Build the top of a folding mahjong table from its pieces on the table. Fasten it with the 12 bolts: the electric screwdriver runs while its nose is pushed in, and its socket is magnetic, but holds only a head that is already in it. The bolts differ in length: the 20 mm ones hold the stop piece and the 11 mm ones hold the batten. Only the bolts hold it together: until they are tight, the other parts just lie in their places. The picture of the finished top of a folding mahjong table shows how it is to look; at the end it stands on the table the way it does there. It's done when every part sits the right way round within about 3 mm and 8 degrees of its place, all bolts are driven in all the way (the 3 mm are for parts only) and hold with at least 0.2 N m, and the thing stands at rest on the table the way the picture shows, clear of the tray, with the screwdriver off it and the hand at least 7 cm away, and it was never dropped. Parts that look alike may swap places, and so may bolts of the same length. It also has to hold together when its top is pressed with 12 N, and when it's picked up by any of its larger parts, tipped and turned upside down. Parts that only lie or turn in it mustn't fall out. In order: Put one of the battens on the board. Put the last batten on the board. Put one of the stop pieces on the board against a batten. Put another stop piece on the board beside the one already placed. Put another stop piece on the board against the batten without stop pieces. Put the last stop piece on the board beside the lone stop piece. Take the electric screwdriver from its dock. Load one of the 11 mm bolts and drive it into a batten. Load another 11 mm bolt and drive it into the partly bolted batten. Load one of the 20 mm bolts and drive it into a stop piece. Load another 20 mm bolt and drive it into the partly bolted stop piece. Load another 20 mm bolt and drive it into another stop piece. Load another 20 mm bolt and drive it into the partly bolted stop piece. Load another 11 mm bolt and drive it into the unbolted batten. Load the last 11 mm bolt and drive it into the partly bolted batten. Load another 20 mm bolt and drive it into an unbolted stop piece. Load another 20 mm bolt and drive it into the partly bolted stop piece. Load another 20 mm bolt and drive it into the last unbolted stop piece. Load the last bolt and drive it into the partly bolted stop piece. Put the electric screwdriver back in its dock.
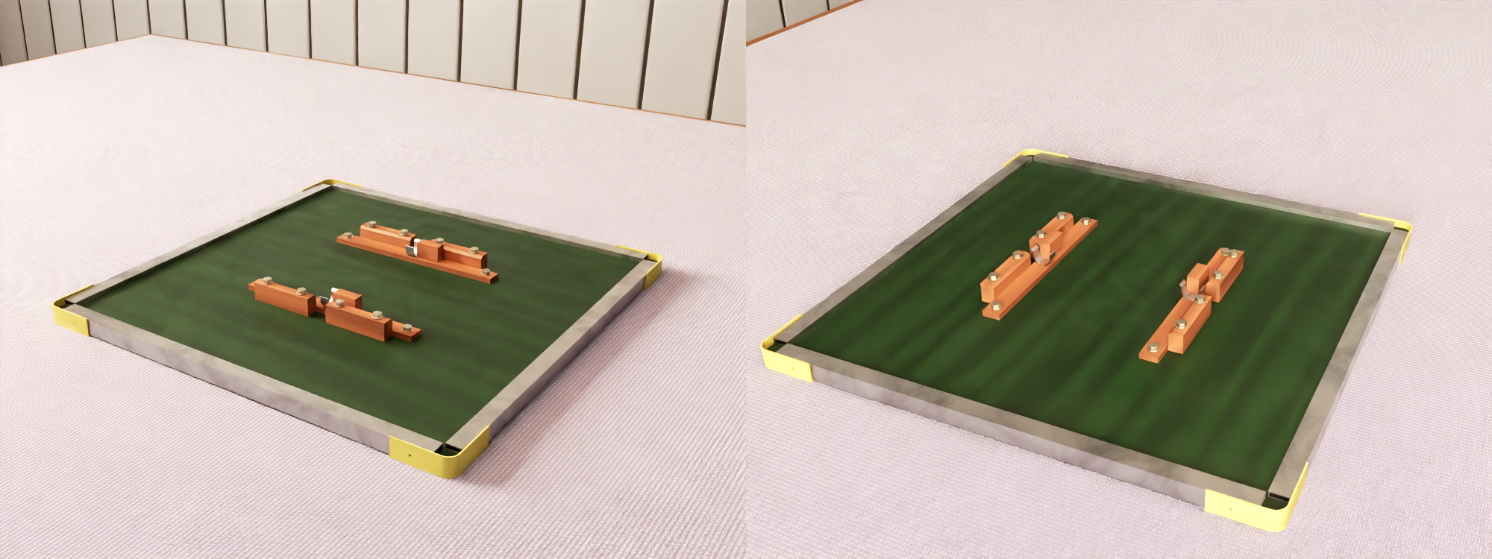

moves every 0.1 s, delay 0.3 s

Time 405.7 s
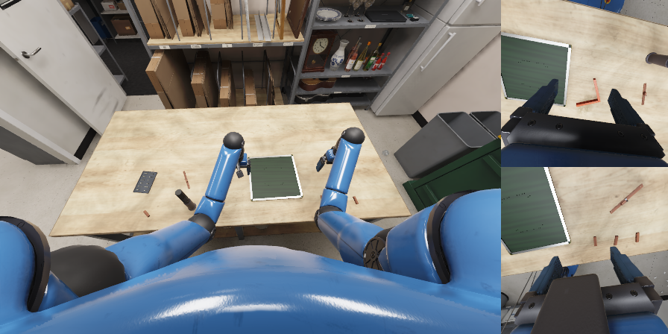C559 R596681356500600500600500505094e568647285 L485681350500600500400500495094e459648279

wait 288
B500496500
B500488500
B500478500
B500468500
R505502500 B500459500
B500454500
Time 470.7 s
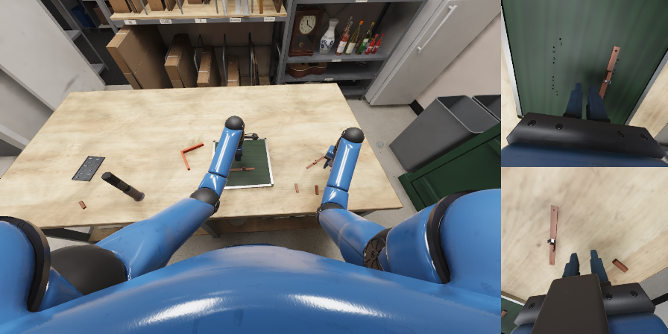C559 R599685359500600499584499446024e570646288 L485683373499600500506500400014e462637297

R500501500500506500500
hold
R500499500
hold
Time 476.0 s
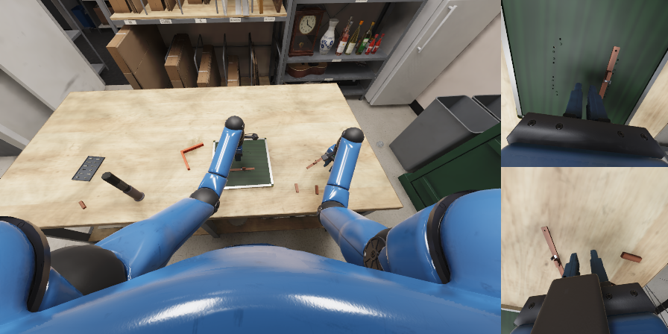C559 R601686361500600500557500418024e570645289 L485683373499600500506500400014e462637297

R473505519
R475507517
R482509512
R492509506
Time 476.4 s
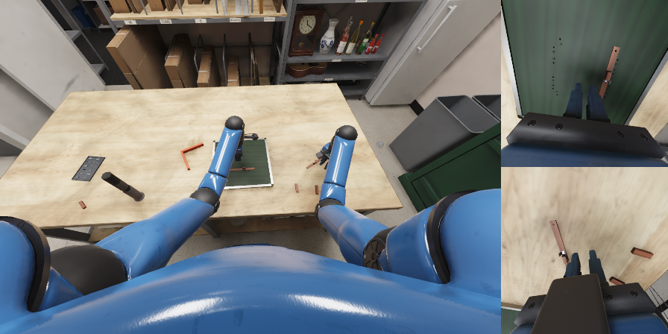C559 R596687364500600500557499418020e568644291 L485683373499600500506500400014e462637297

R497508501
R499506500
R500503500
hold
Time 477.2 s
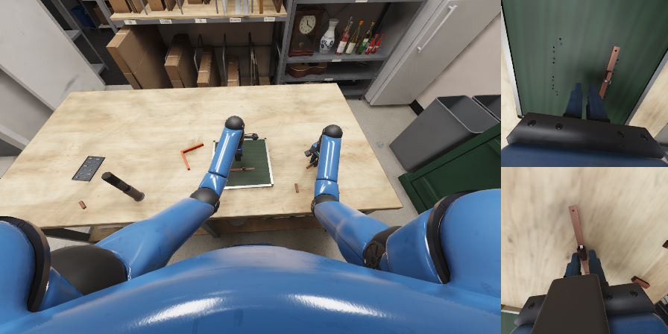C559 R586693371500600500556499417019e566643294 L485683373499600500506500400014e462637297

hold
hold
hold
hold
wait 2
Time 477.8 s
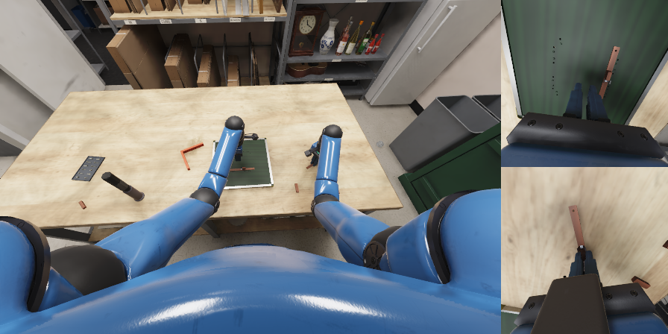C559 R586693371500600500556500417007e566643294 L485683373499600500506500400014e462637297

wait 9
R500498499 L498500500
R500496500 L493500500502500501500
R498493500500499500500 L486499500504500503500
R494488501501496500500 L474499499506500506500
R487487502502490499500 L463499498507499509500
R478489504502482499500 L454499498507499511500
R469492505503475499500 L450499498506499513500
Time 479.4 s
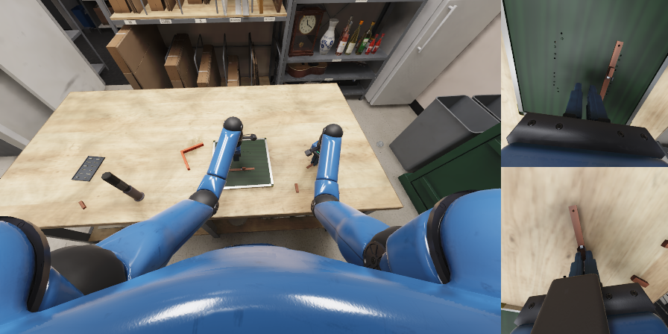C559 R586692371500600500556499417007e566643294 L483683373498600502506502400014e461638296

R463496507504470498500 L449499498505499514500
R460499508504467498500 L449498497503498515500
R459498507503466498500 L449498496500498516500
R459497507503465498500 L449497495499498516500
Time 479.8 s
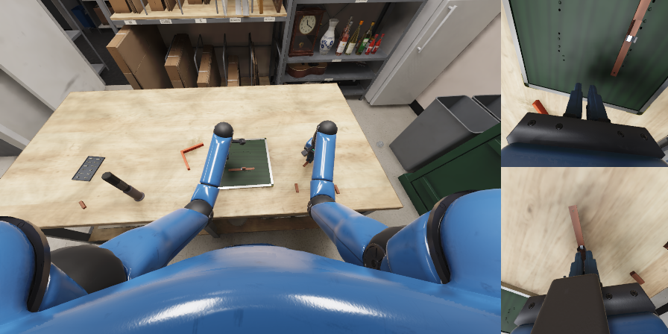C559 R579687373501600503572501431007e562644294 L465682373483598512506513401014e456643289

R459498507503466498500 L448498494497498516500
R459498507502466498500 L449499494495498516500
R459498507502466498500 L450498494493497516500
R459498507502467498500 L451496494492497515500
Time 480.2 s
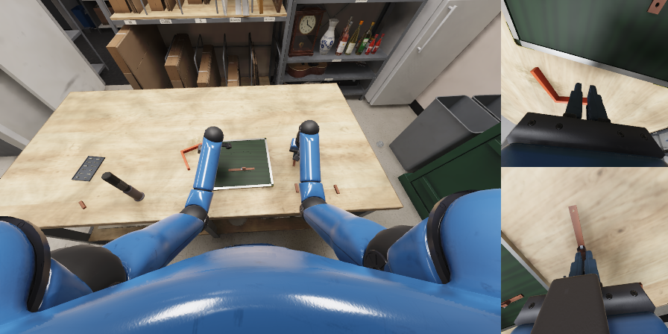C559 R558686376502600510598500483007e555645292 L440681371459590514505517402014e452646285

R458499506502467497500 L456496495492498513500
R458499505501467497500 L464497496492499511500
R459498506501467497500 L475498497494499508500
R459498506501467497500 L486499498496499505500
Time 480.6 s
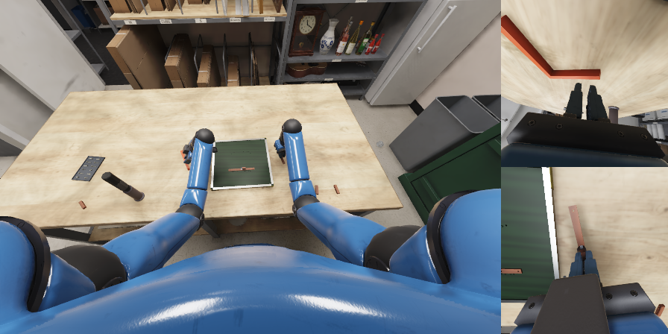C559 R539685380499599513594496534007e549644294 L417681368438579503505508401014e448645287

R458498505500468497500
R458498505499468497500 L499499500
R458498505498468497500 L500499500
R460499505497469497500
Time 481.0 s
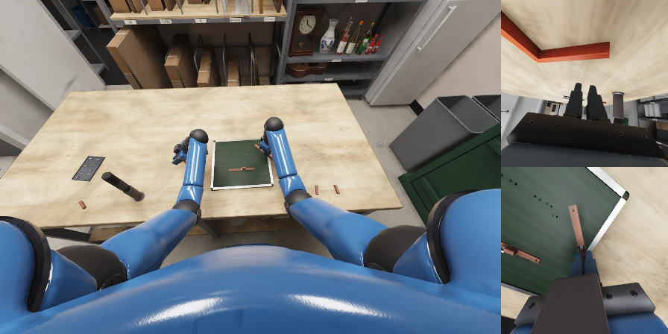C559 R521685382498599513564491576007e542641298 L405680367429571495507500400014e446643290

R465500504496472497500
R471501503495477497500
R481504502495485498500
R489506501496492499500
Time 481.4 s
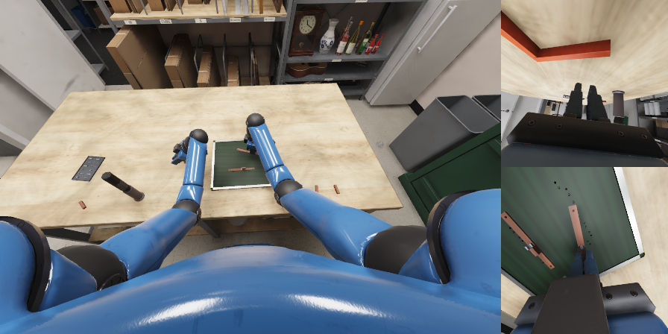C559 R502684384497600508520492598007e532633305 L405680367429570495507500400014e446643290

R496505500498496499500
R499503500
hold
hold
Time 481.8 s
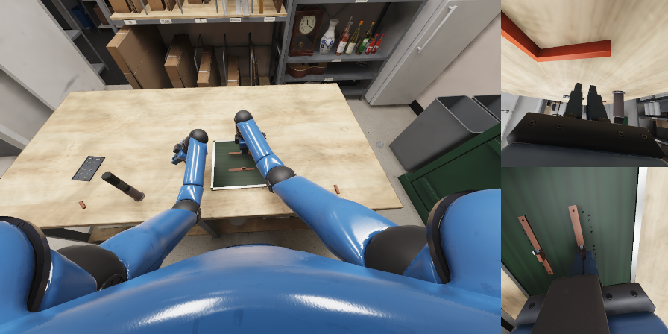C559 R493686385500600500494500600007e526624312 L405680367429570495507500400014e446643290

hold
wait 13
R500501501
R500502503
R500503506
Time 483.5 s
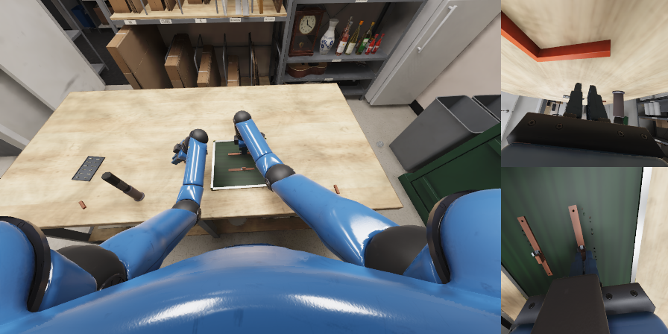C559 R492687385500600500493500600007e525624313 L405680367429570495507500400014e446643290

R499504507
R499504506
R500504504
R500504501
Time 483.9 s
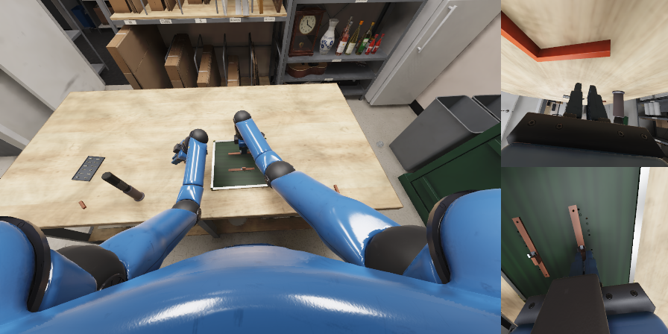C559 R492689387500600500493500600007e525622314 L405680367429570495507500400014e446643290

R500503500
R500502499
R500502500
hold
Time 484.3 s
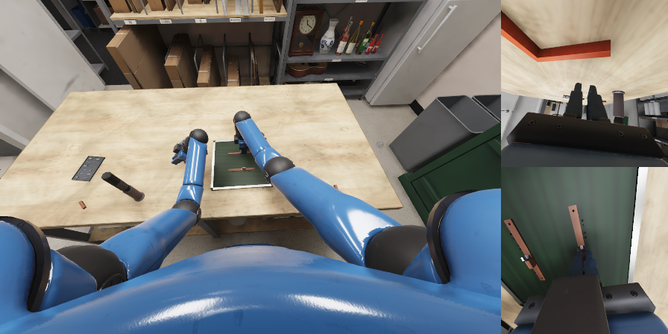C559 R492690388500600500493500600007e524618317 L405680367429570495507500400014e446643290

R499501500
hold
R500501499
R500502499
hold
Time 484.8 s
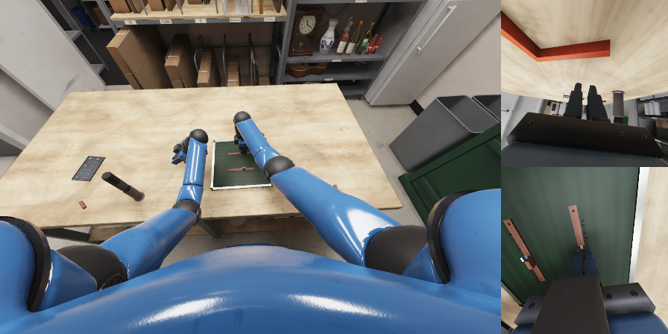C559 R492691389500600500493500600007e524618317 L405680367429570495507500400014e446643290

R500503500
R499503500500500500500
hold
hold
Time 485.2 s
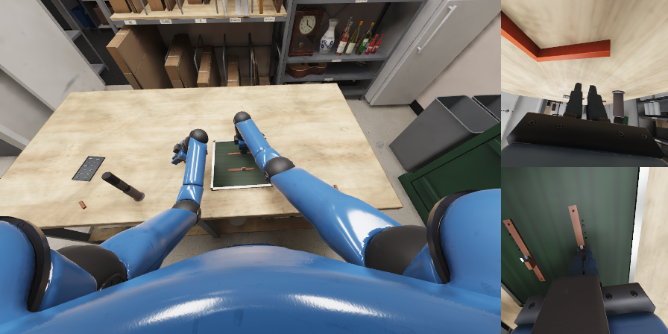C559 R492691389500600500493500600007e524619317 L405680367429570495507500400014e446643290

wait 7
R500503500500500500514
R500503500500500500507
hold
hold
R499500500
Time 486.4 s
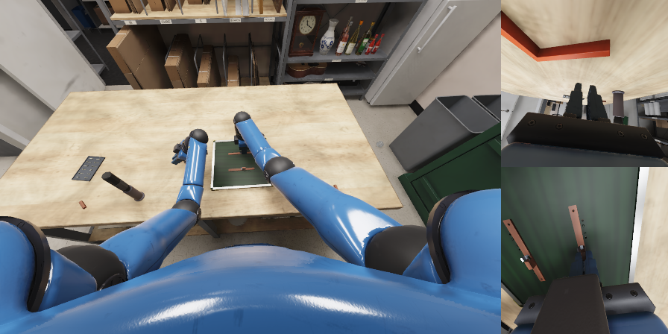C559 R492691389500600500493500600007e524618317 L405680367429570495507500400014e446643290

R500496500
R500494499500500500500
R499491497498500500500
R497488495498500499500
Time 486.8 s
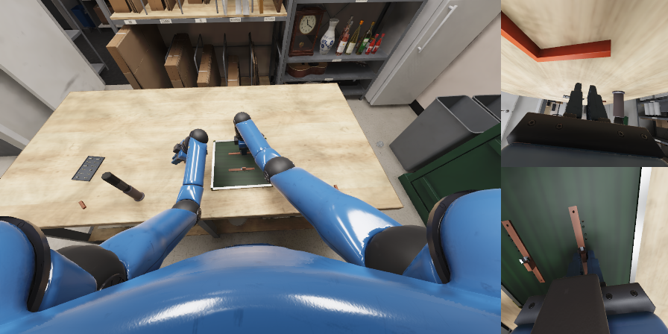C559 R492691388500600500493500600014e524618316 L405680367429570495507500400014e446643290

R493486491501500500500
R489487484503500502500
R487490478502500501500
R487493476
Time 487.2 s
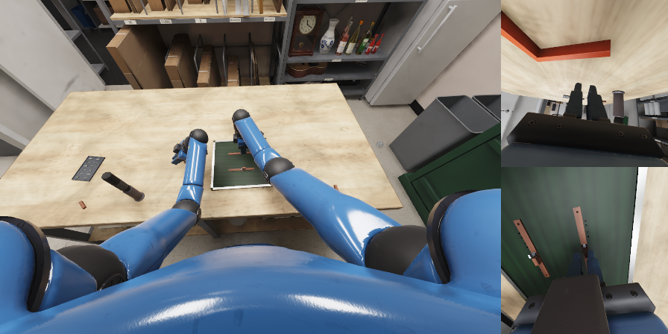C559 R491687387501600499493501600014e524619316 L405680367429570495507500400014e446643290

R490496481499500499500
R494498489
R497499495499500500500
hold
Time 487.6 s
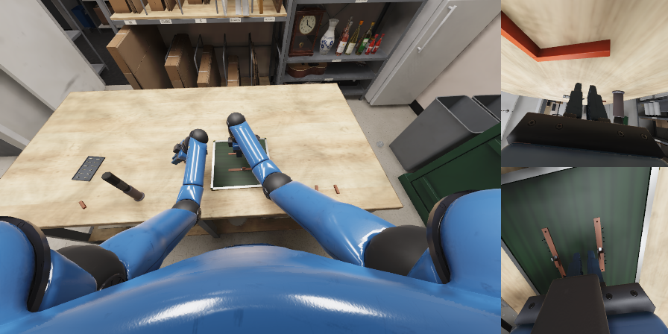C559 R485683378500600501493498600014e523628308 L405680367429570495507500400014e446643290

hold
hold
R500500500
hold
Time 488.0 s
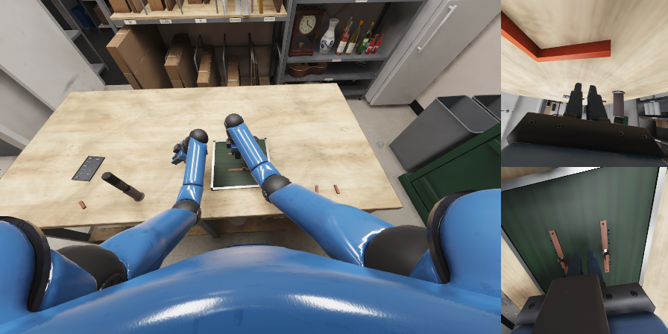C559 R484683376500600500493500600014e523629306 L405680367429570495507500400014e446643290

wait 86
R500498500 L500499500
R500494500e500494500 L500494500e500494501
R500486500e500485500 L500486500e500485500
R500479500e500478500 L500478500e500478500
R500474499e500474500 L500474499e500474500
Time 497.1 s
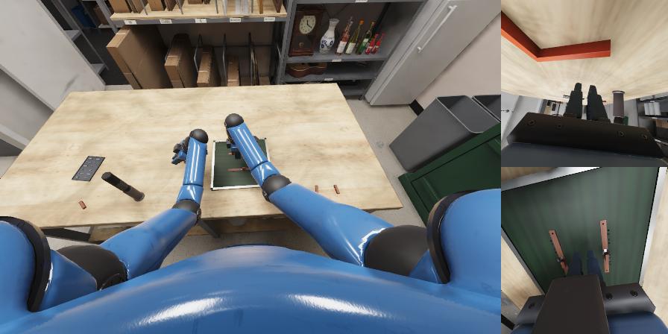C559 R484682376500600500493500600014e523629306 L405680367429570495507500400014e446643290

R500472499e500472500 L500472499e500471500
R500473500e500471500 L500473500e500470500
R500477500e501472499 L500477500e500471499
R501483499e501476499 L500483499e500475499
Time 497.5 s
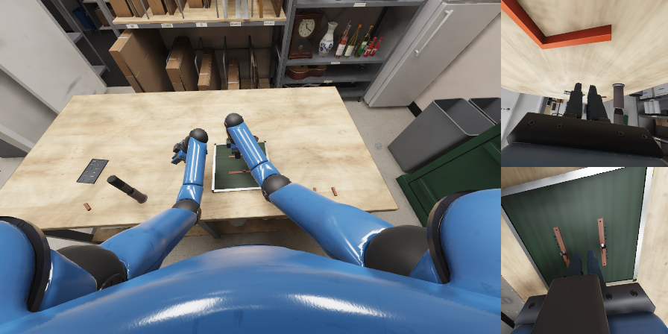C559 R484682376500600500493500600014e523629306 L405679367429570495507500400014e446643290

R501490499e501484498 L500490499e500483499
hold
R500500500
hold
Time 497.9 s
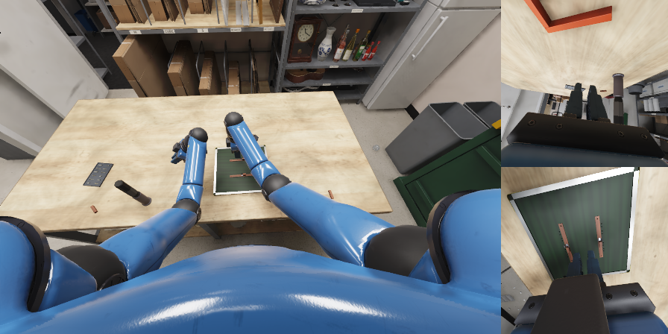C559 R484681376500600500493500600014e523629306 L405679367429570495507499400014e446643290

hold
hold
hold
hold
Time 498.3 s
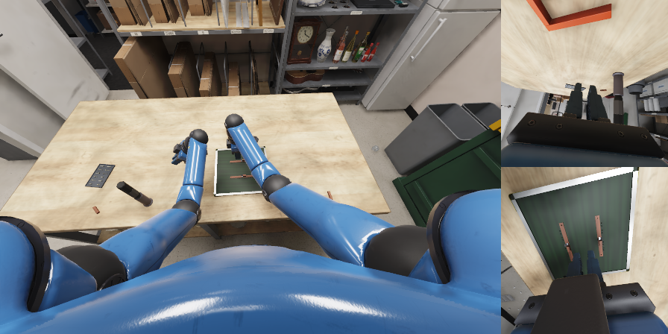C559 R484683376500600500493500600014e523629306 L405680367429570495507500400014e446643290

hold
hold
hold
hold
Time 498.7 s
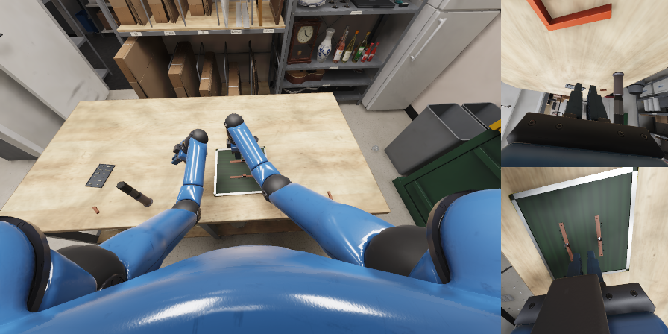C559 R484683376500600500493500600014e523629306 L405680367429570495507500400014e446643290

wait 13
R502500499501501500510
R506501497502502501500
R514503495504504503500
R525506491506508504500
R535508487506511503500
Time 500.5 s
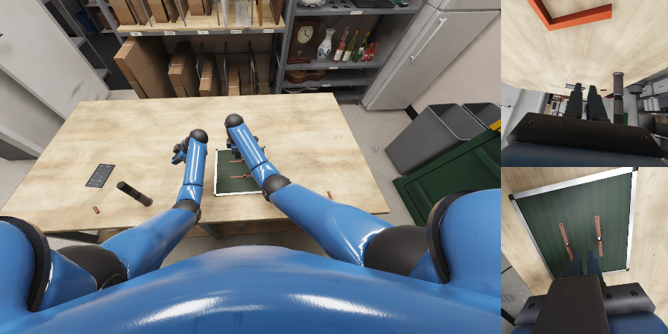C559 R485683376500600501494499600014e523630305 L405680367429570495507500400014e446643290

R542509485505514503500
R544510483503516503500
R546511482502516502500
R547511482501516501500 L500500500
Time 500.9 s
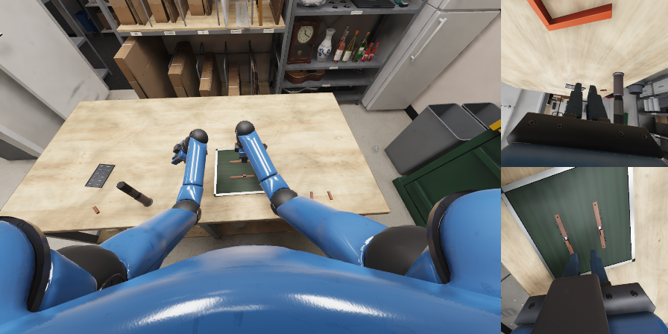C559 R493685373496600508503492600024e532640296 L405680367429570495507500400014e446643290

R546510483500517501500
R545510483499518500500
R545511482498518500500
R546511482498518500500
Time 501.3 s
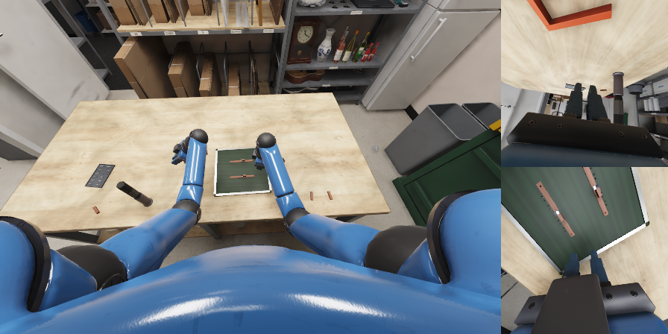C559 R513689365495599514527488596024e543649282 L405680367429570495507500400014e446643290

R546511482498519500500
R546511481498520500500
R547510481497521500500
R546510481497521501500
